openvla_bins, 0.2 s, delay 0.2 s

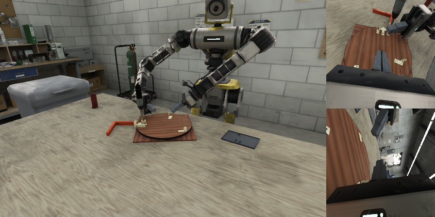R -51 5 1020, 49 31 -81, -3 -93 -37, 0. L 54 8 993, -76 59 28, 5 -37 93, 2. Base. Camera 481, -4 -93 -37

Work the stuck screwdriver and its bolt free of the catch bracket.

128 128 128 128 128 128 1 128 128 128 128 128 128 0 128 128 128
